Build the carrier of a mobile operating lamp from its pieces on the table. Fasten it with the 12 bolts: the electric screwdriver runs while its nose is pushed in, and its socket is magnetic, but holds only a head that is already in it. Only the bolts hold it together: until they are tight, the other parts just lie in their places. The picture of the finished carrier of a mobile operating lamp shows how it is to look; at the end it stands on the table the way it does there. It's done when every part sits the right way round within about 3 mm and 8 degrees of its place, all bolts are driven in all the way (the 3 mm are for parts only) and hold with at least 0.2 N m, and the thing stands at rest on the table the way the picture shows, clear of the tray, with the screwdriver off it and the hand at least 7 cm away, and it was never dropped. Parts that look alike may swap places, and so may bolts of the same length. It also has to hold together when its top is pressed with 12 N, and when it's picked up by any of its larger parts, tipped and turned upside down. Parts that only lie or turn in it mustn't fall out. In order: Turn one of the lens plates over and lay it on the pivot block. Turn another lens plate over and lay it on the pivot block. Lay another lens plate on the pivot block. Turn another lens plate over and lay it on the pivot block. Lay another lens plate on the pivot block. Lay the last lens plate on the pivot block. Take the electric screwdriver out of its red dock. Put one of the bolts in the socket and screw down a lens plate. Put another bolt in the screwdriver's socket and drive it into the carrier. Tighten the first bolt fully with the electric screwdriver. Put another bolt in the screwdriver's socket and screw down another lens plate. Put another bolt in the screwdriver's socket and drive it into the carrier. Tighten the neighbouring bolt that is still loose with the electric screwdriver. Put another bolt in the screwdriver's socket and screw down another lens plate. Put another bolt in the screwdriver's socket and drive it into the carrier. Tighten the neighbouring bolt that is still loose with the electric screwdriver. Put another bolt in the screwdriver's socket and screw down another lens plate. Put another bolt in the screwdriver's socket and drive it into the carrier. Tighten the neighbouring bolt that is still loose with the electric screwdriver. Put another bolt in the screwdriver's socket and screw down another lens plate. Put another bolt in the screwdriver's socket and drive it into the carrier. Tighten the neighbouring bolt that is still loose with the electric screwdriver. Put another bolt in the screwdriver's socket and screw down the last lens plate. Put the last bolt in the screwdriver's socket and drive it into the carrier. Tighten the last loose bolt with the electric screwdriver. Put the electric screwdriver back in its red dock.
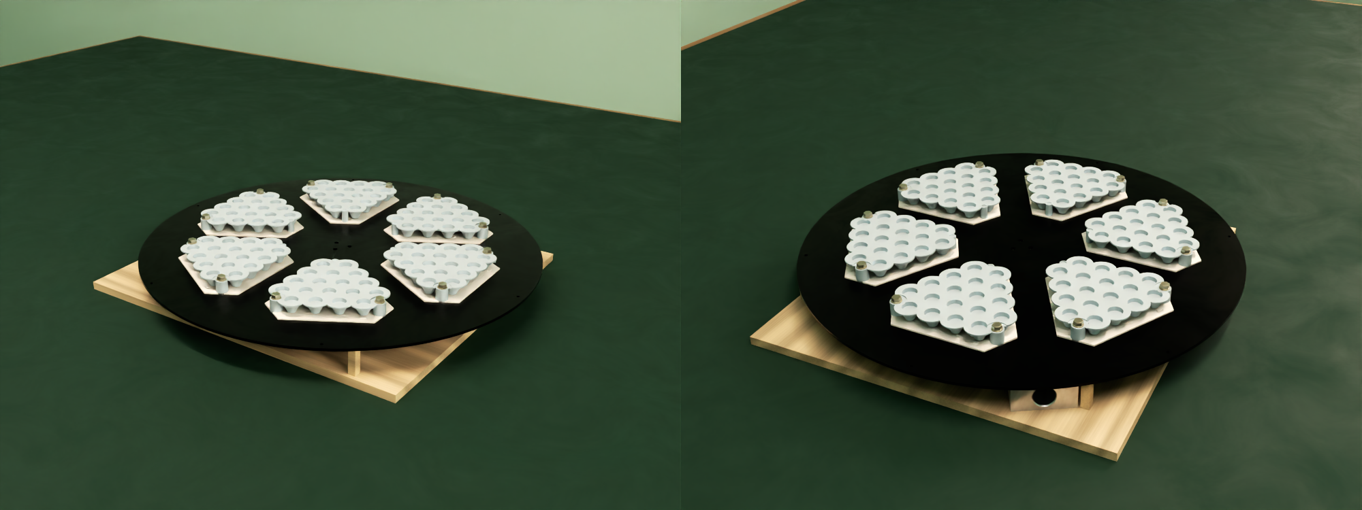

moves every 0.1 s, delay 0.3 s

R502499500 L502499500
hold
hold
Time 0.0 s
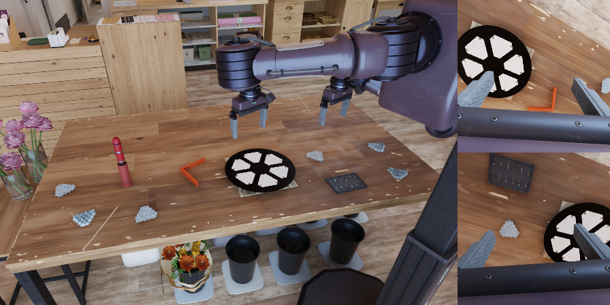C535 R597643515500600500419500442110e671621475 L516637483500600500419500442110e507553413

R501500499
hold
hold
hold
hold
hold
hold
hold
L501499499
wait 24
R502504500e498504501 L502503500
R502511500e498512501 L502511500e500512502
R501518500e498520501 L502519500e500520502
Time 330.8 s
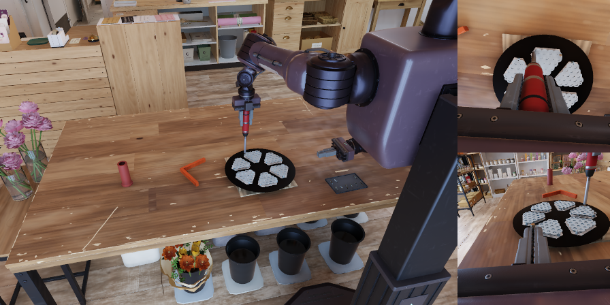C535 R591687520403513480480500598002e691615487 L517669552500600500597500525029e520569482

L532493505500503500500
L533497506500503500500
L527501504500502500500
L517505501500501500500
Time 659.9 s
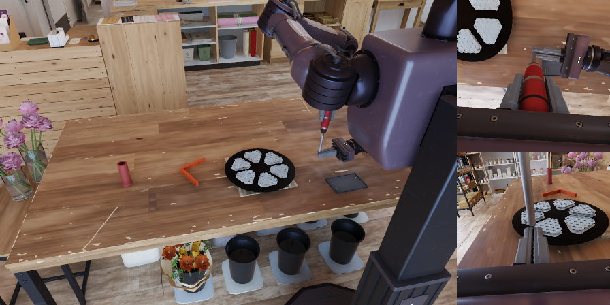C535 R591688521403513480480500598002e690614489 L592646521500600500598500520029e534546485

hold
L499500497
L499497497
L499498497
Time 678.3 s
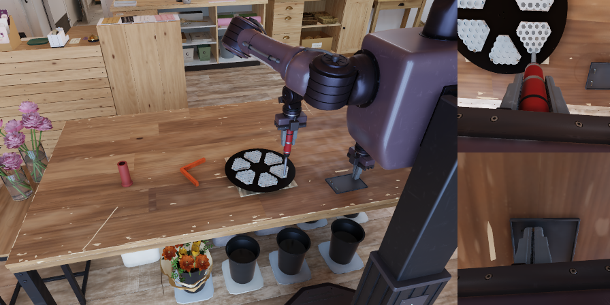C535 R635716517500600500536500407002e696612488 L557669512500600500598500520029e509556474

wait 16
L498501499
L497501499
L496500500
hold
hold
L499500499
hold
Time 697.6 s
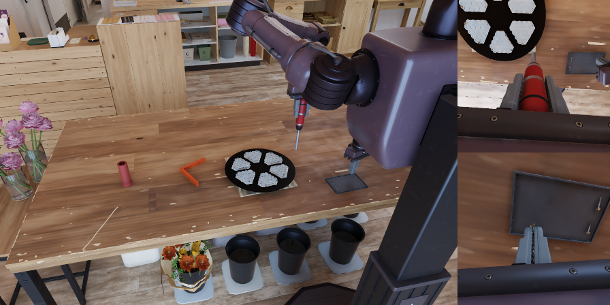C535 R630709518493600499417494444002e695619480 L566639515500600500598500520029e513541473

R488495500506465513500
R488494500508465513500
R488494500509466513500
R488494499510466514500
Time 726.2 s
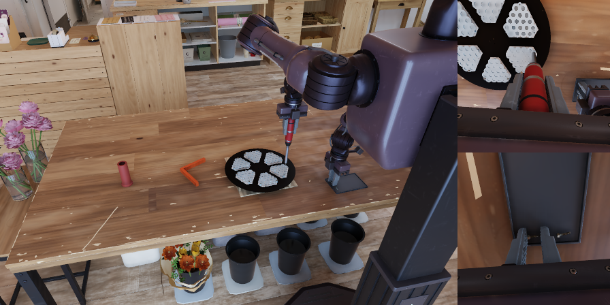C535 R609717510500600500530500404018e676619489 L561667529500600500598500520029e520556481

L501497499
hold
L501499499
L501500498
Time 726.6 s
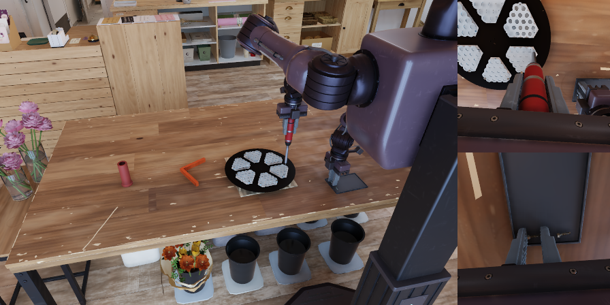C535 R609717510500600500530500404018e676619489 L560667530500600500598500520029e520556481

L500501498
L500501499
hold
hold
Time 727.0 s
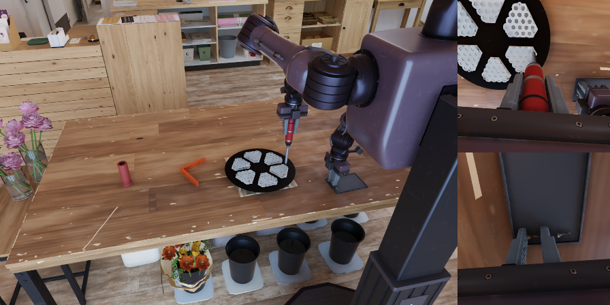C535 R609717510500600500530500404018e676619489 L561667529500600500598500520029e520556481

hold
hold
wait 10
L500500499
L500498499
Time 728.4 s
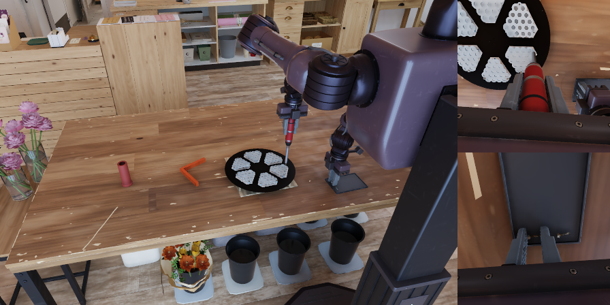C535 R609717510500600500530500404018e676619489 L561667530500600500598500520029e520556482

L500497499
hold
hold
hold
L501499499
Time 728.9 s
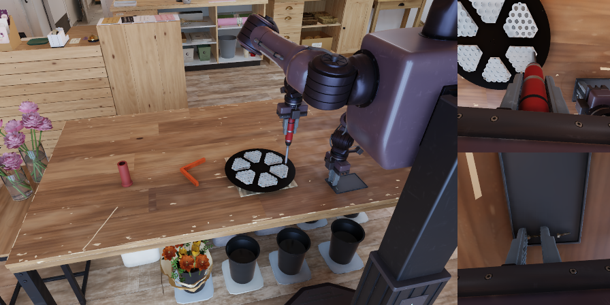C535 R609717510500600500530500404018e676619489 L561666530500600500598500520029e520556481

L501500499
L500501499
L499501499
L499501499
hold
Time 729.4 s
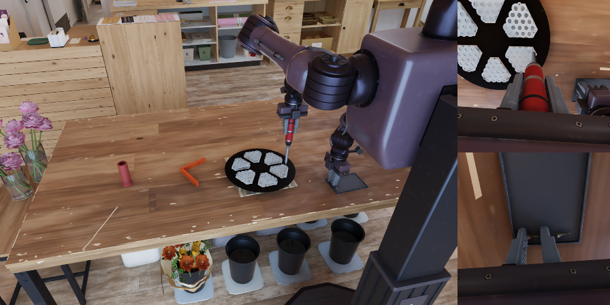C535 R609717510500600500530500404018e676619489 L561667530500600500598500520029e520556482

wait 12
L500500499
L500498499
L500497498
L501497498e503497501
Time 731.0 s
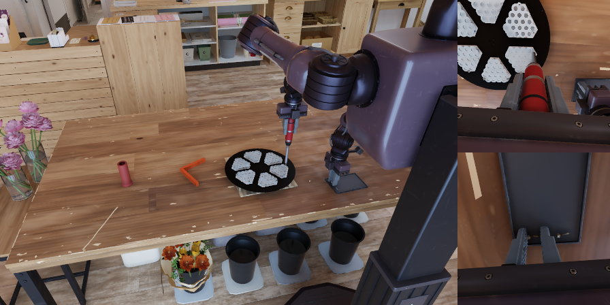C535 R609717510500600500530500404018e676619489 L561667530500600499598500520029e520556482

L501498498
L501499498
hold
L500500499
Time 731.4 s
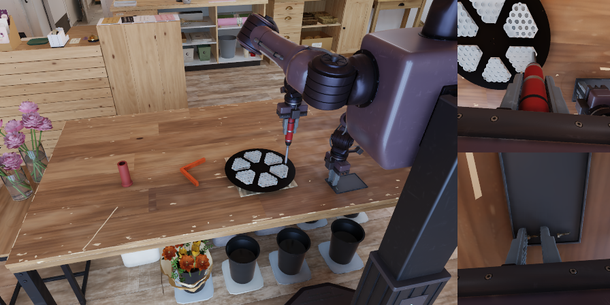C535 R609717510500600500530500404018e676619489 L561666530500600500598500520029e520556481

L500501499
L500502499
hold
hold
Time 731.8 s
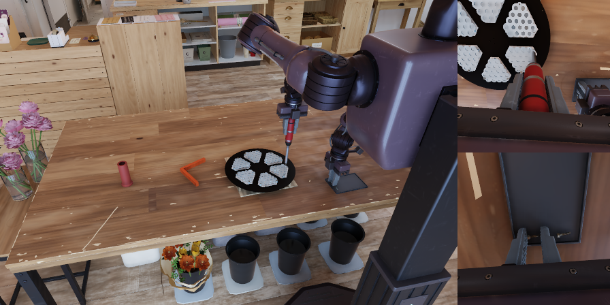C535 R609717510500600500529500404018e676619490 L561667529500600500598500520029e521556482

hold
hold
hold
hold
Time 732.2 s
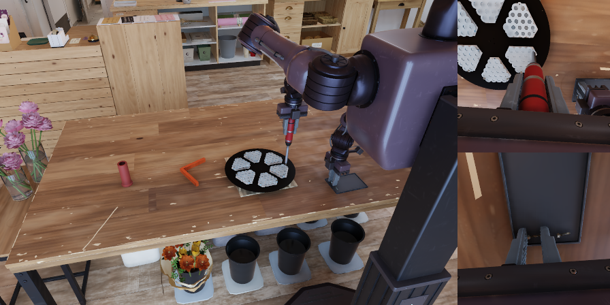C535 R609717510500600500530500404018e676619489 L561667530500600500598500520029e521556482

hold
hold
hold
hold
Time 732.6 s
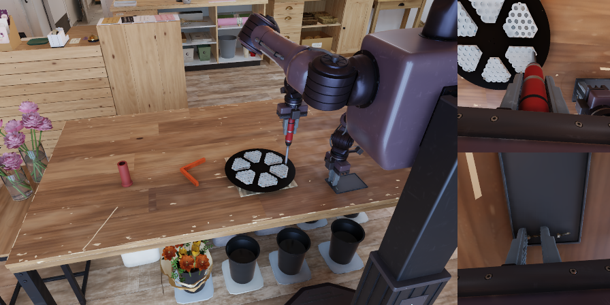C535 R609717510500600500530500404018e676619489 L561667530500600500598500520029e521556482

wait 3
L500500498
L500498498
L501498498
hold
hold
L501499498
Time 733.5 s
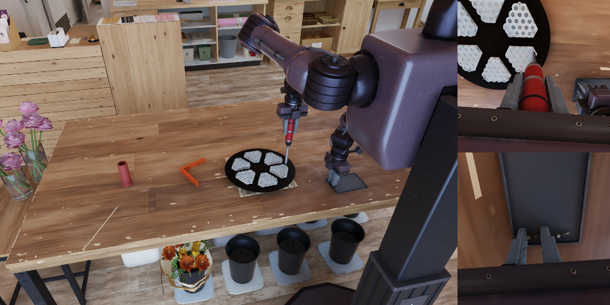C535 R609717510500600500530500404018e676619489 L561667529500600500598500520029e521556482

hold
hold
L500501499
hold
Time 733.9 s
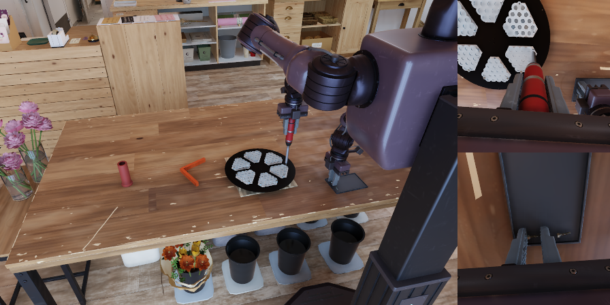C535 R609717510500600500530500404018e676619490 L561667529500600500598500520029e521556482

L501502499
hold
hold
hold
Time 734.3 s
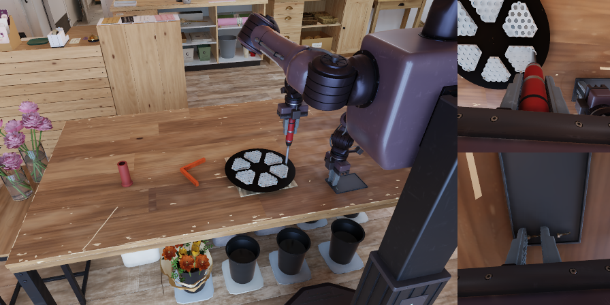C535 R609717510500600500530500404018e676619490 L561667529500600500598500520029e521556482

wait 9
L500501498
L500499498
L500498498
L500498499
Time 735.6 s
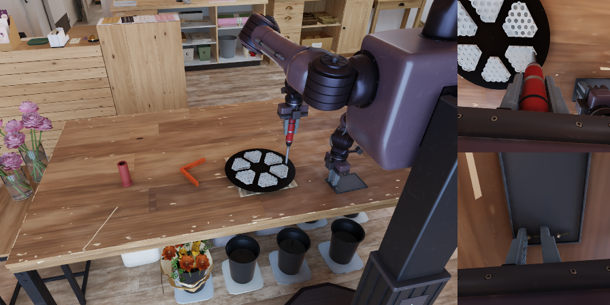C535 R609717510500600500530500404018e676619489 L561667529500600500598500520029e521556482

L500497499
hold
L500499499
hold
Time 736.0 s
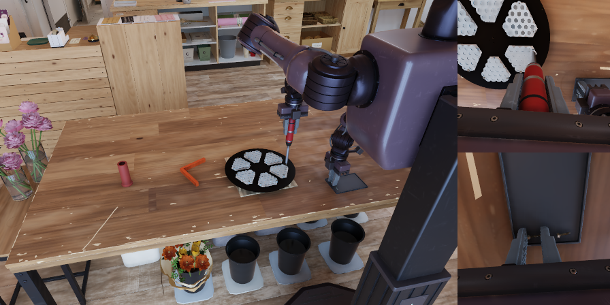C535 R609717510500600500530500404018e676619490 L561667529500600500598500520029e521556482

L500500499
L500501499
L499501499
hold
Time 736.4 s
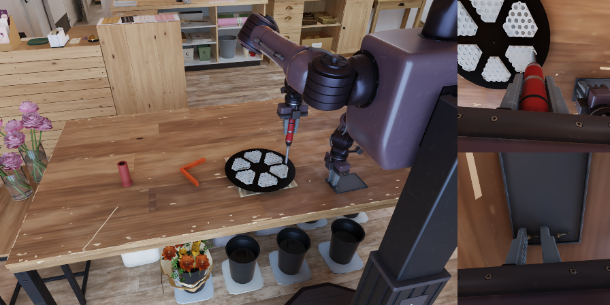C535 R609717510500600500530500404018e676619490 L561667529500600500598500520029e520556481

hold
hold
hold
hold
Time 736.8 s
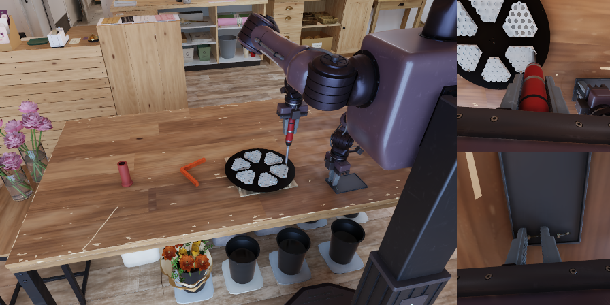C535 R609717510500600500530500404018e676619489 L561667529500600500598500520029e520556482

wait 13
R500498500 L500499498
R501494500e499495503 L500495498
R504492501 L500491499
R509494502 L500491500
R510499501 L500494500
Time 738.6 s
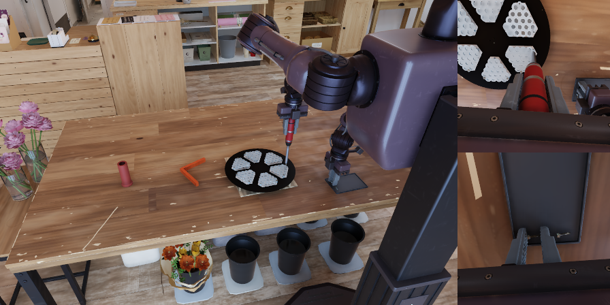C535 R609717510500600500530500404018e676619490 L561667529500600500598500520029e520556481

R506503499
R502505498
R501504499
hold
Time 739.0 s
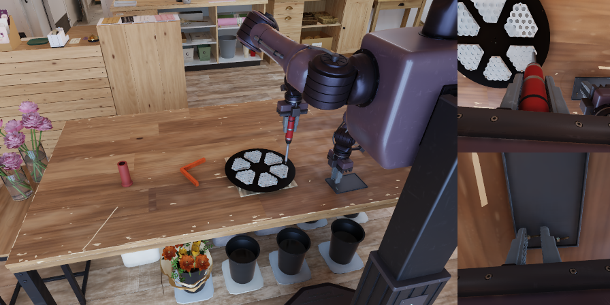C535 R612715511500600500530500404018e679617490 L561664530500600500598500520029e520554481

R501501499500500500515 L500498498
R501501499500500500506
hold
hold
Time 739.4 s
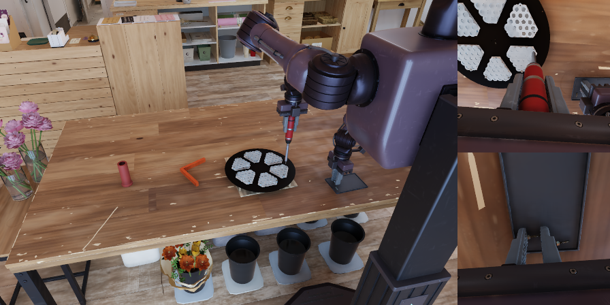C535 R612717511500600500530500404018e679617490 L561664530500600500598500520029e520554481

hold
hold
hold
hold
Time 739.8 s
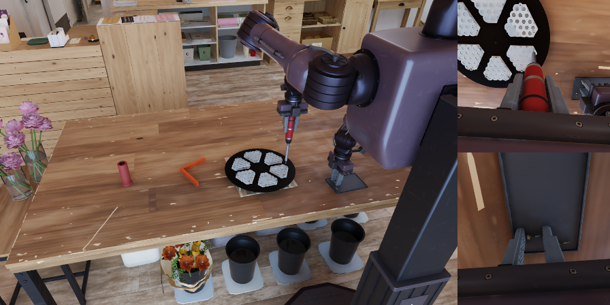C535 R612717511500600500530500404024e678617490 L561664530500600500598500520029e520554481

hold
R500494500
R500486501500500500485
R500484500501495500500
R500488497500486500500
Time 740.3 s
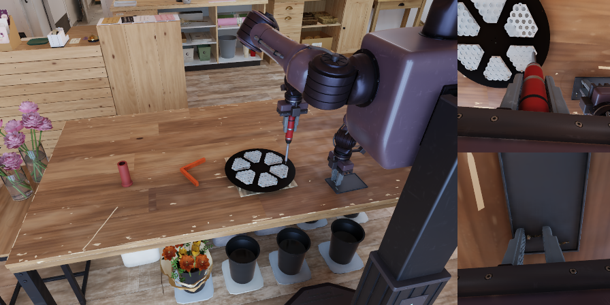C535 R612717511500600500530500404024e678617490 L561664530500600500598500520029e520554481

R500492496500480500500
R500495498500477500500
R500496498500476500500
R500497498500476500500
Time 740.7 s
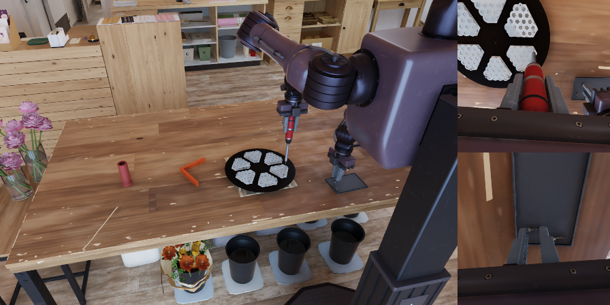C535 R612711511500600500539500408016e680616491 L561664530500600500598500520029e520554481

R500498498500476500500
R500497498500477500500
R501497498500477500500
R501497498500476500500
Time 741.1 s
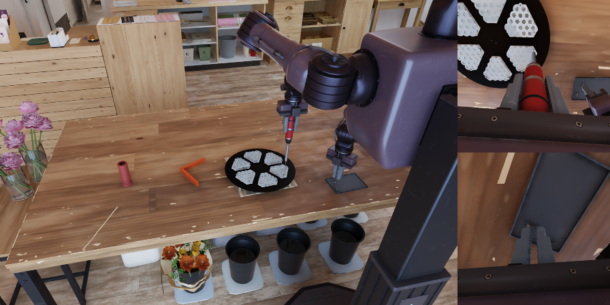C535 R612710510500600500573500432008e680613494 L561664530500600500598500520029e520554481

R500497498500476500500
R501497497500476500500
R500497497500476500500
R500497498500477500500
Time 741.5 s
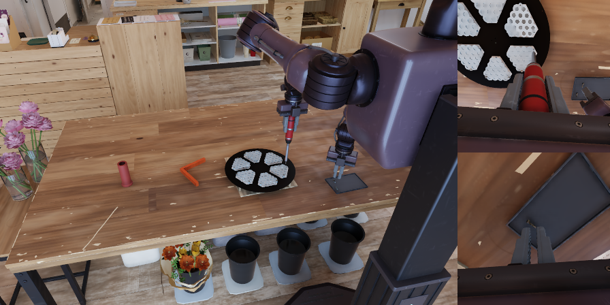C535 R612709510500600500591500458008e680610496 L561664530500600500598500520029e520554481

R500496498500477500500
R500497497500477500500
R500497498500479500500
R500497497500483500500
